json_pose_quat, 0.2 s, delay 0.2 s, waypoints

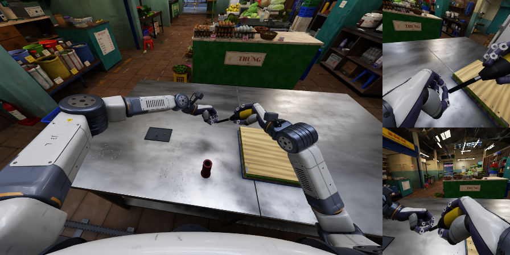R 529 -197 229, 44 60 -66, 90 -29 33, 27, tips 15 24 124, 24 65 125, 6 66 125, -10 43 56, -22 42 51. L 582 -126 132, -44 -59 -67, -84 54 8, 0, tips 16 -43 106, 20 -51 108, 7 -45 63, -10 -43 56, -22 -42 51. Base. Head 0 48. Camera 129 0 602, 67 0 -74, 0 -100 0
{"right": {"position": [0.529, -0.197, 0.229], "rotation": [0.097, -0.696, -0.590, -0.398], "gripper": 0.027, "thumb": [0.015, 0.024, 0.124], "index": [0.024, 0.065, 0.125], "middle": [0.006, 0.066, 0.125], "ring": [-0.010, 0.043, 0.056], "little": [-0.022, 0.042, 0.051]}, "left": {"position": [0.582, -0.126, 0.132], "rotation": [0.370, 0.453, -0.795, 0.161], "gripper": 0.000, "thumb": [0.016, -0.043, 0.106], "index": [0.020, -0.051, 0.108], "middle": [0.007, -0.045, 0.063], "ring": [-0.010, -0.043, 0.056], "little": [-0.022, -0.042, 0.051]}, "base": [0.000, 0.000, 0.000], "head": [0.001, 0.837]}

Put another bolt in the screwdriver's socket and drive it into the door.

{"right": {"position": [0.530, -0.196, 0.230], "rotation": [0.098, -0.696, -0.590, -0.398], "gripper": 0.012, "thumb": [0.018, 0.053, 0.114], "index": [0.022, 0.052, 0.121], "middle": [0.006, 0.053, 0.120], "ring": [-0.010, 0.044, 0.056], "little": [-0.021, 0.041, 0.052]}, "left": {"position": [0.585, -0.120, 0.125], "rotation": [0.370, 0.450, -0.797, 0.162], "thumb": [0.018, -0.045, 0.105], "index": [0.021, -0.047, 0.106], "middle": [0.007, -0.045, 0.064], "ring": [-0.010, -0.043, 0.057], "little": [-0.021, -0.041, 0.052]}, "base": [0.000, 0.000, 0.001], "head": [-0.009, 0.843]}
